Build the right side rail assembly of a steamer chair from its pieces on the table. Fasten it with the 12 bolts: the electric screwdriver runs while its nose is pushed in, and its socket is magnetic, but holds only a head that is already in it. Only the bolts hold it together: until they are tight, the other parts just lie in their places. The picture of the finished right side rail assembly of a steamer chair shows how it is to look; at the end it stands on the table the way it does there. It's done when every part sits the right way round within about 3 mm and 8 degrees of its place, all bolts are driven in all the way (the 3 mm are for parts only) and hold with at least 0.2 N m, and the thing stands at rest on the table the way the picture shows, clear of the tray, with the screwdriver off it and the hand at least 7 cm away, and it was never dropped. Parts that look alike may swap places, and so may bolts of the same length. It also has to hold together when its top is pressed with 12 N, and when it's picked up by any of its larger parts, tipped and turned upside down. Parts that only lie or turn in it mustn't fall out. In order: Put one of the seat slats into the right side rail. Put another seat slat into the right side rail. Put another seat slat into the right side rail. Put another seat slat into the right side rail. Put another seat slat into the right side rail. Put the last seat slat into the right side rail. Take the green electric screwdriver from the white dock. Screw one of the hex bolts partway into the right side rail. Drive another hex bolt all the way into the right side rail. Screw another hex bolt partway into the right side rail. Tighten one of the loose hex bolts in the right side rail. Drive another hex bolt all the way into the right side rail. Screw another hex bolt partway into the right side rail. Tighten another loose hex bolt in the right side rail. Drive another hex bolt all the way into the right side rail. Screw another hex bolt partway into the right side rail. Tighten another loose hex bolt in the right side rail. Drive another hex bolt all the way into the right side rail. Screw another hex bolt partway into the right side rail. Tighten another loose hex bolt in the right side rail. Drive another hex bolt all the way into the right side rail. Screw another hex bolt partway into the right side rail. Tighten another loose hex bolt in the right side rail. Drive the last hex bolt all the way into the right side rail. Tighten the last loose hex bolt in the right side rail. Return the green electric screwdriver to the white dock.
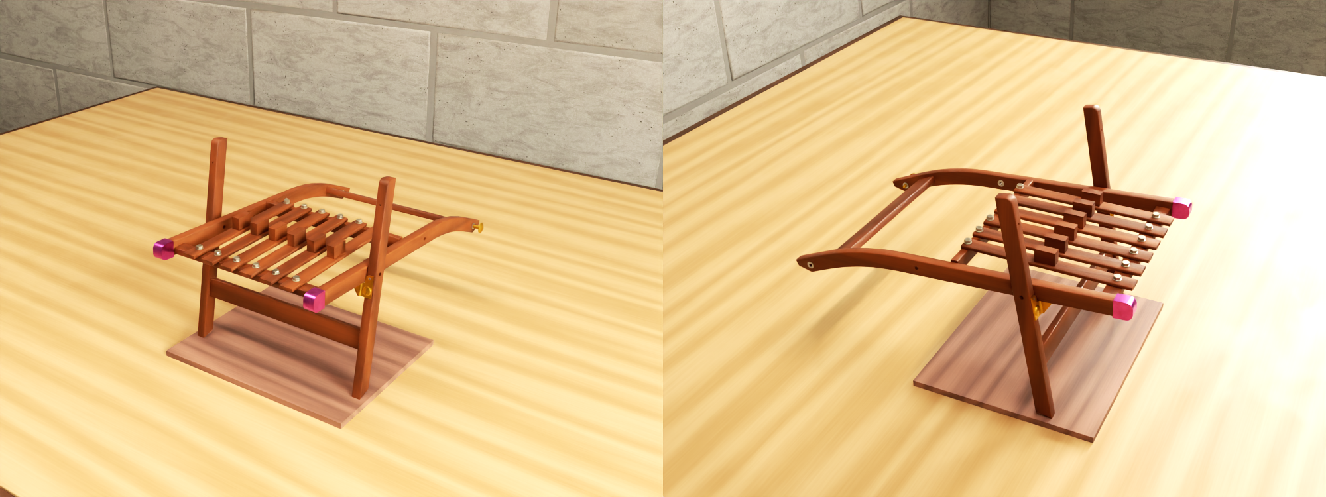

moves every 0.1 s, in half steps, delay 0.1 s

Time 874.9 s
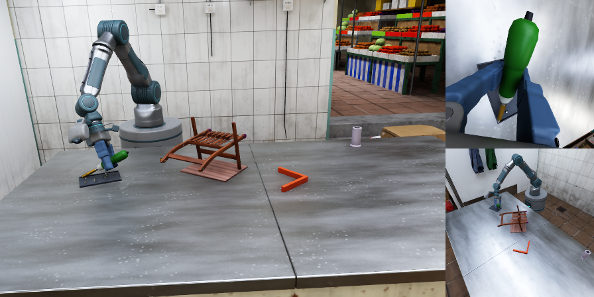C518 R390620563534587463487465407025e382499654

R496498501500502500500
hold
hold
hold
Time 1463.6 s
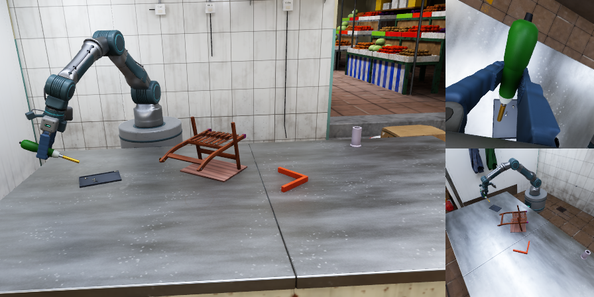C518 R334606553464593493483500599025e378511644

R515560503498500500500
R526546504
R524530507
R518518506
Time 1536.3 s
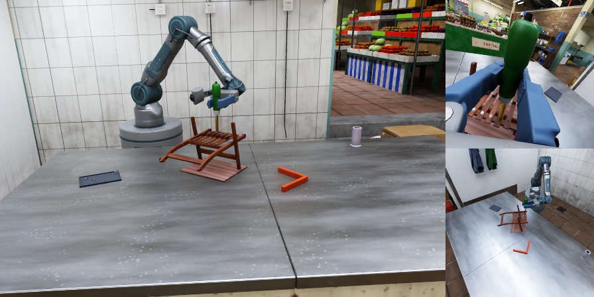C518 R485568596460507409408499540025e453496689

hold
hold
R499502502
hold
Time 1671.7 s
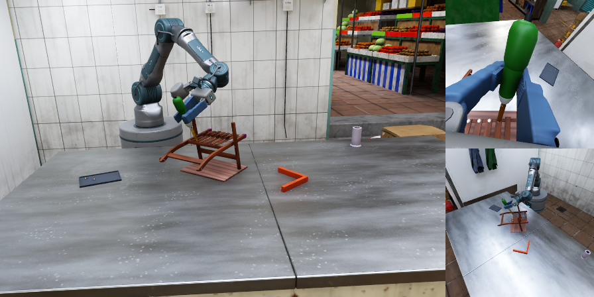C518 R455575562441553439428500569025e439499668

R496488499
R493482497
R491478498
R488478494
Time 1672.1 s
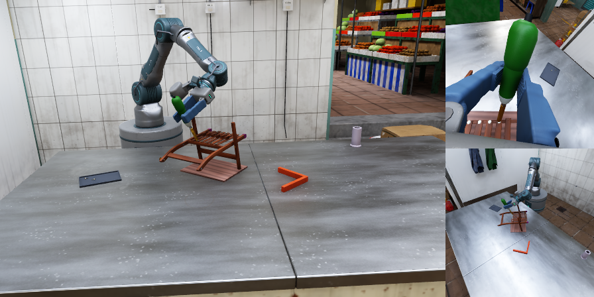C518 R455573562441553439428500569025e438498669

R488480493
R490486494
hold
hold
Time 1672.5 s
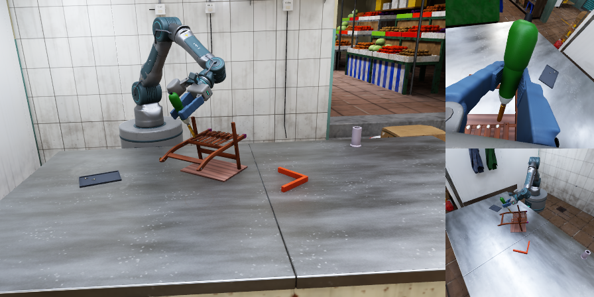C518 R453570560441553439428500569025e437497669

hold
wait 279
R499494502
R499480502
R496462501
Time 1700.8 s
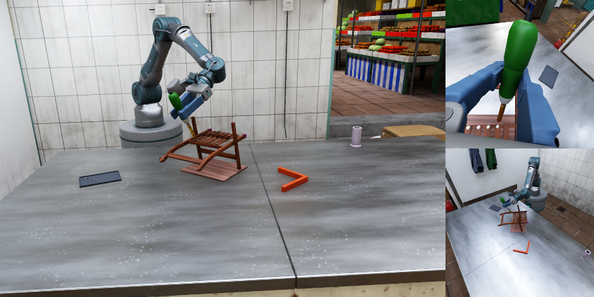C518 R453570560441553439428500569025e437497669

R476448502502504500500
R448444498504508501500
R419462494511514502500
R402486492515522503500
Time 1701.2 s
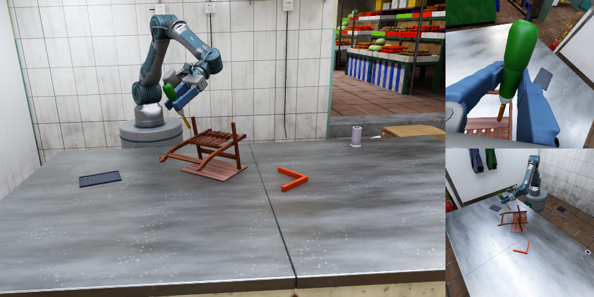C518 R444560559438555444432497573025e432494670

R393504492517526502500
R391512493516526500500
R390516495516524498500
R392520495516522498500
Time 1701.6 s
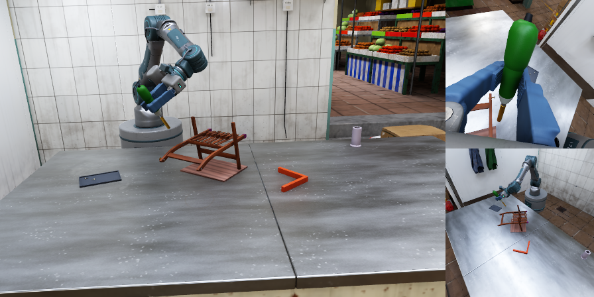C518 R423563557430561463445487583025e426496663

R396522494516520498500
R396524494516518496500
R398524493516518496500
R398524493513518495500
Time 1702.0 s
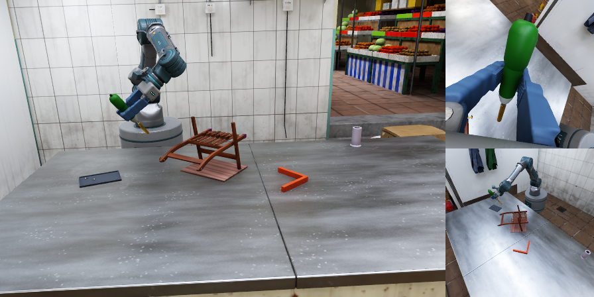C518 R402569556427566480456478587025e419500656

R400526495513518495500
R398526495513516495500
R400528495513516493500
R398528495513516493500
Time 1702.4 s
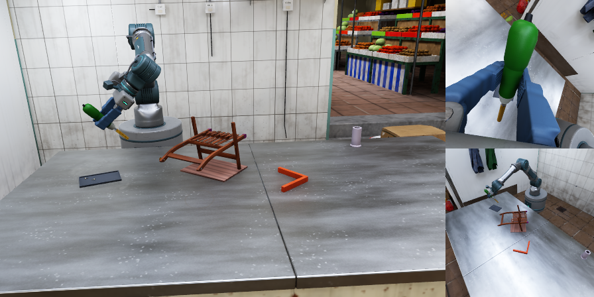C518 R381575554429570495466471590025e410505648

R399530497512514491500
R399530497512514491500
R401532499510514489500
R403536498510514489500
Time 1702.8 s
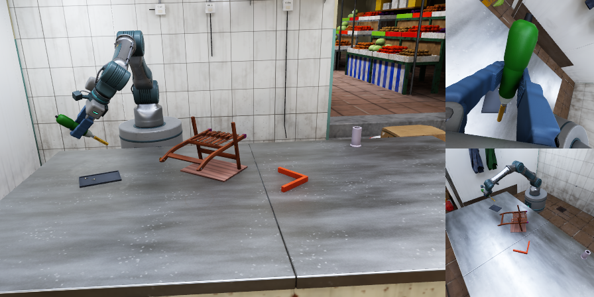C518 R361582553434575509473465590025e400513640

R403536498510514489500
R405536498512514489500
R407538499511514487500
R409542499509514486500
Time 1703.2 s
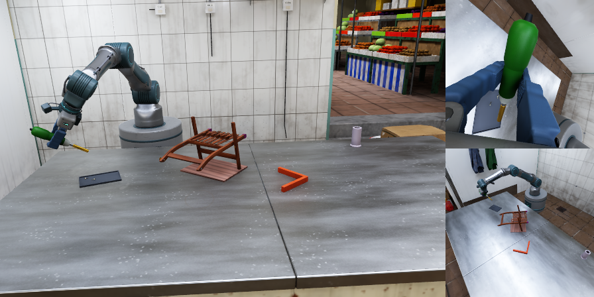C518 R341590552443579522479460589025e388525632

R412548500507512488500
R419556498506510490500
R449562500503506493500
R481566505
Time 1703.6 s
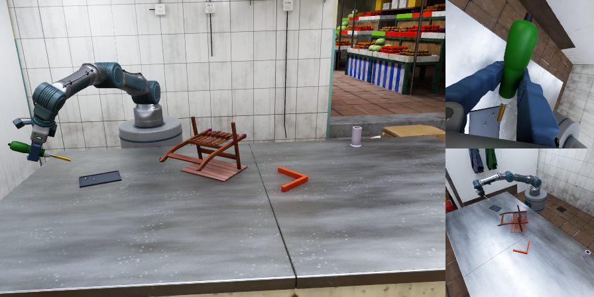C518 R325602552451582530482457588025e377544626

R509558510
R522548513
R524536513
R519526510
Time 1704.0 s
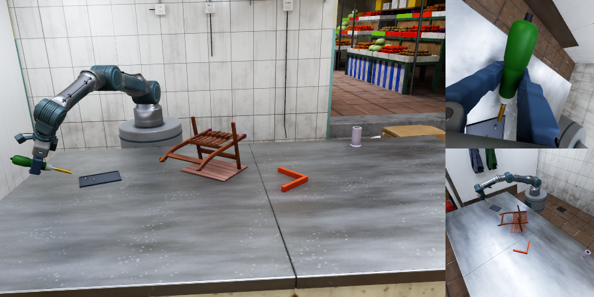C518 R327614553451582530482457589025e378542626

R510512508
R505500505
hold
hold
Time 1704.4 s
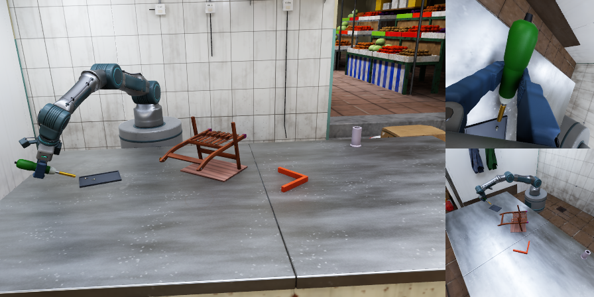C518 R328616554451582529482457589025e378541626

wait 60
R505496503
R514498505500498500500
R522500507500496502500
R529502508500494502500
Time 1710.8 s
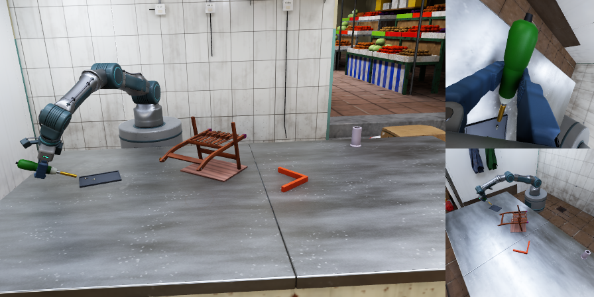C518 R330616554450582529481457588025e379539627

R529504508500494500500
R522508505500496500500
R513508503500496500500
R506510501
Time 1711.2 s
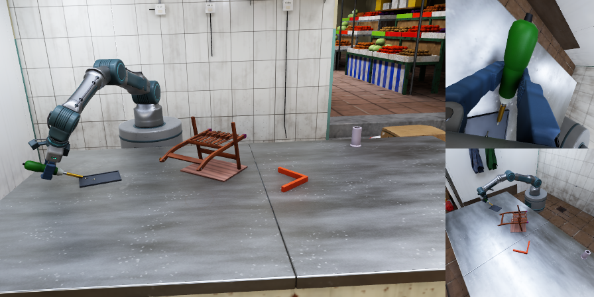C518 R335619555449581528478457587025e382537627

R502504501
R502500501
hold
hold
hold
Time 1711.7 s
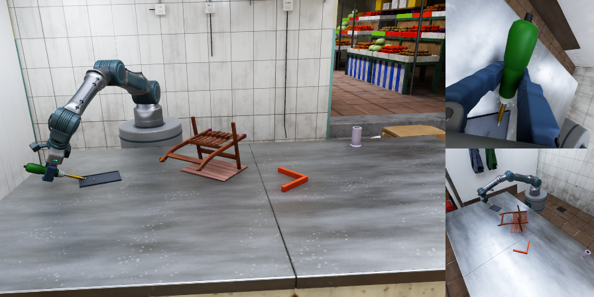C518 R335620555449582528477456587025e382538627

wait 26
R503496503
R505496503
R505496503
R505496503
R505496505
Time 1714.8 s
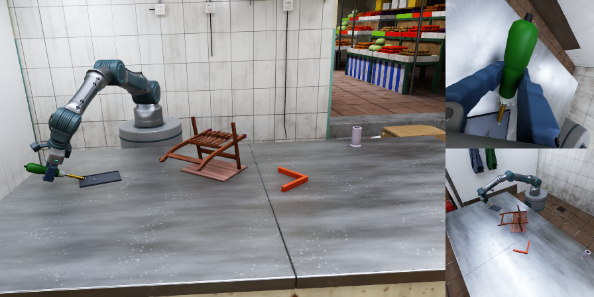C518 R335620555449582528477456587025e382537627

hold
R503496505
R503498505
hold
